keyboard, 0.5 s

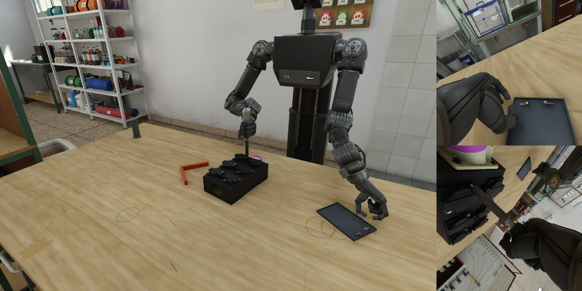R 57 387 926, -77 13 -62, 64 20 -74, 0, tips 30 54 86, 17 30 58, 4 26 62, -7 23 59, -18 23 58. L 431 550 616, -19 94 -28, -84 0 54, 5, tips 15 -27 90, 15 -53 91, 5 -37 62, -8 -34 55, -18 -33 50. Base. Camera 577, -2 42 91, 100 5 0

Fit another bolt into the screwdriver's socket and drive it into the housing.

R> a2 f6 s2 index -1 0 1 L> x1
